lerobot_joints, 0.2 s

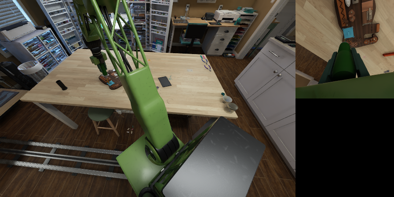R joints 3 30 108 0 41 -14, 793 -36 195, 2 0 -100, 19 -98 0, 37. Torso joints 555. Base. Camera -2 145 710, 48 -41 -78, -65 -76 0
{"j1.pos": 2.9, "j2.pos": 30.2, "j3.pos": 108.0, "j4.pos": 0.4, "j5.pos": 40.6, "j6.pos": -13.8, "grip.pos": 35, "t1.pos": 555.0, "forward.pos": 0.0, "left.pos": 0.0, "turn_left.pos": 0.0}

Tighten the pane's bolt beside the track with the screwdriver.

{"j1.pos": 3.1, "j2.pos": 30.4, "j3.pos": 107.3, "j4.pos": 0.5, "j5.pos": 41.0, "j6.pos": -14.1, "grip.pos": 28, "t1.pos": 555.1, "forward.pos": 0.1, "left.pos": 0.1, "turn_left.pos": 0.0}
